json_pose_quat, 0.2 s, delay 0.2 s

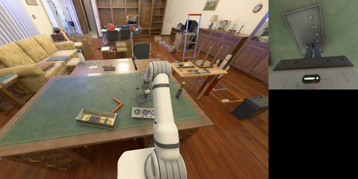R 660 -62 16, 2 -6 -100, 98 19 1, 6. Base. Camera 7 140 709, 74 -9 -66, -12 -99 0
{"arm": {"position": [0.660, -0.062, 0.016], "rotation": [0.027, 0.636, 0.771, -0.018], "gripper": 0.006}, "base": [0.000, 0.000, 0.000]}

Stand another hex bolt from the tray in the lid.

{"arm": {"position": [0.659, -0.064, 0.030], "rotation": [0.025, 0.636, 0.771, -0.015]}}
